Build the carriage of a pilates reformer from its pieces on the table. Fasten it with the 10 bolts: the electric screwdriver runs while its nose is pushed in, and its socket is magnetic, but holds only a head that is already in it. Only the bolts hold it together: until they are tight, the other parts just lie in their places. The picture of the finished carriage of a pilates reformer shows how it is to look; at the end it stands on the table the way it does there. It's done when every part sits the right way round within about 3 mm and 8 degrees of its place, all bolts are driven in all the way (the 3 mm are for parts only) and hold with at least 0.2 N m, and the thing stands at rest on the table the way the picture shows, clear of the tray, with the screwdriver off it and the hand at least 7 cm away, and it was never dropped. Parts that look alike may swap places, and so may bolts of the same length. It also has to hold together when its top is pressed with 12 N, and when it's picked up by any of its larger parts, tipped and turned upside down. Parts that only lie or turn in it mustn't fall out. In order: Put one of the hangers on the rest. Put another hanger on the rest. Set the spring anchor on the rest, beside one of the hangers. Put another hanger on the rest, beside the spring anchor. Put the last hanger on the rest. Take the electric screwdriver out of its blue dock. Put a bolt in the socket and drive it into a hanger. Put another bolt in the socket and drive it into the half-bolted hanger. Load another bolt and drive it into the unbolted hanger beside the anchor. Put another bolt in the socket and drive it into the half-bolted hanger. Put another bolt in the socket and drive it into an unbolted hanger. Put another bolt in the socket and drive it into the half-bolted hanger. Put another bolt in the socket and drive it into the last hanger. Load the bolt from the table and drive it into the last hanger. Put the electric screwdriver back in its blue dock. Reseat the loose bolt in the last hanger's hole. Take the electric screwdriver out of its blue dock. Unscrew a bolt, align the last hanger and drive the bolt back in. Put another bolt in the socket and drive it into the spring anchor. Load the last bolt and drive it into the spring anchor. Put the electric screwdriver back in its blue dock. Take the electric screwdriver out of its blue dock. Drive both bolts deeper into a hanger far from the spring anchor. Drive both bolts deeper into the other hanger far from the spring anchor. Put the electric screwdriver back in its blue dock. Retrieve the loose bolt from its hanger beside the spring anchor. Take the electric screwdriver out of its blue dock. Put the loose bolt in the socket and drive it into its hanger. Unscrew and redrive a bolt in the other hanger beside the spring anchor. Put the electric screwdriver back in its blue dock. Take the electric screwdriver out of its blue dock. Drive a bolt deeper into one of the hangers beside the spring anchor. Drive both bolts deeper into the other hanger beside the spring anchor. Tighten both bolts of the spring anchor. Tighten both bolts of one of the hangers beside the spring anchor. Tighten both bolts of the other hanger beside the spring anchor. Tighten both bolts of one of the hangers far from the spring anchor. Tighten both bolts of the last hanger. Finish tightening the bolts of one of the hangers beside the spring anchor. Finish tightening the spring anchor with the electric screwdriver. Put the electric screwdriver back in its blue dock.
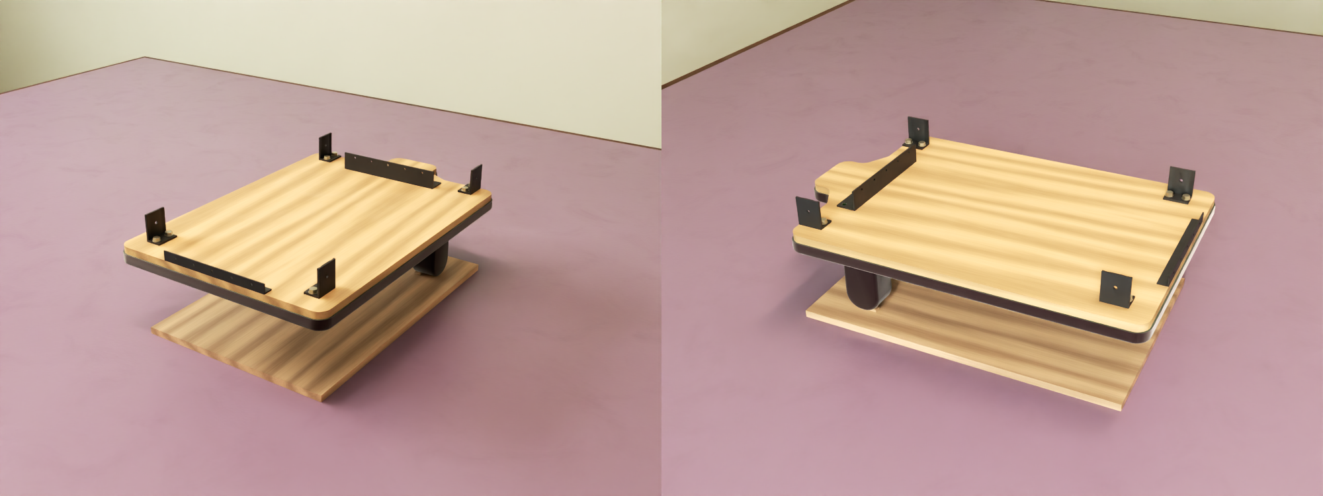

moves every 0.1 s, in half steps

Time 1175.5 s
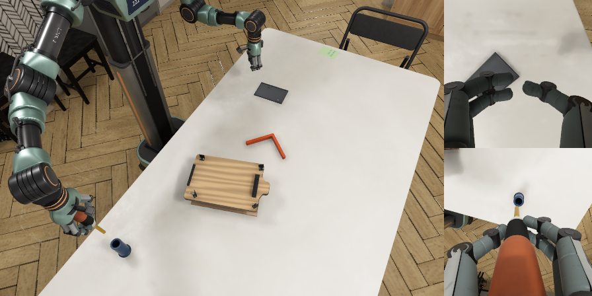C556 R398693322504600500480501402019t500478645i512515646m488514646e365636395 L526739527501600500469500595011t500514630i512486631m488486631e458688568

hold
L500498503
R499494506
hold
hold
hold
hold
Ri500477490m500471484
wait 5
R503498508500502500500
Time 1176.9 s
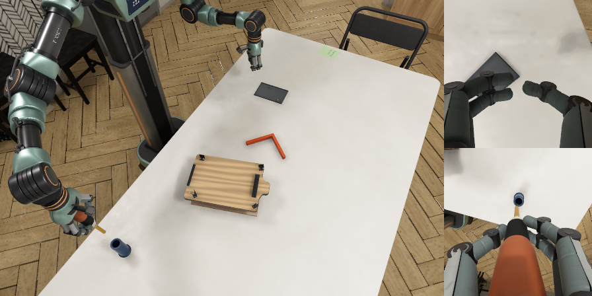C556 R398693322504600500480501402019t500478645i512515646m488514646e365636395 L526739527501600500469500595011t500514630i512486631m488486631e458688568

R512504513500508500500
R525512524502518503500
R541520532504530505500
R556528543504540505500
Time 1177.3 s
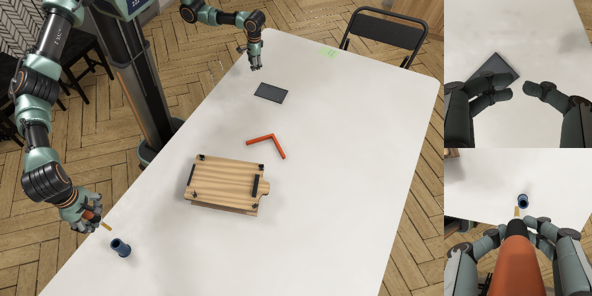C556 R403696325502600501468502405019t500478645i512515646m488514646e367639396 L525739527501600500469500595011t500514630i512486631m488486631e458688568

R568534552505548506500
R572534557505554506500
R577532560503558508500
R578526562500560507500
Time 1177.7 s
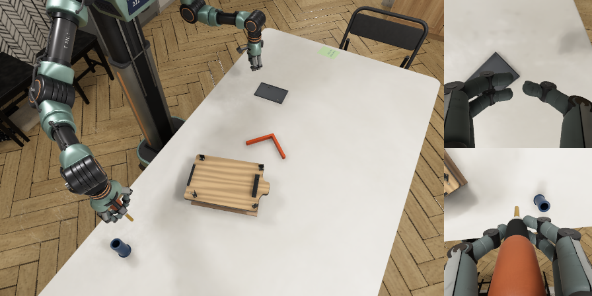C556 R417704336498600504436502423019t500478645i512515646m488514646e373648399 L526739527501600500469500595011t500514630i512486631m488486631e458688568

R582520564499560506500
R582516564498562504500
R580514568498564504500
R578512569498566504500
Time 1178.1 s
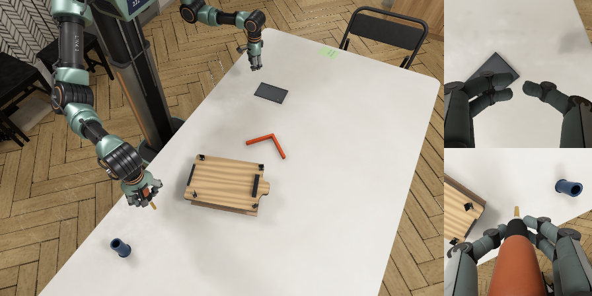C556 R434709348496600504410498457019t500478645i512515646m488514646e382658404 L526739527501600500469500595011t500514630i512486631m488486631e458688568

R574512570497566502500
R574516570496564501500
R572520571496564501500
R565518564496560501500
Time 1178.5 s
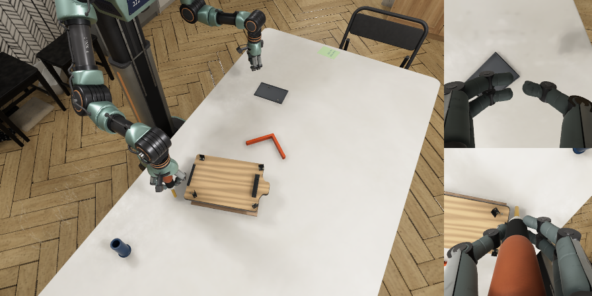C556 R449713362496600503400496501019t500478645i512515646m488514646e392666411 L526739527501600500469500595011t500514630i512486631m488486631e458688568

R551514552496550501500
R536512538497534500500
R519506523499520498500
R507502510
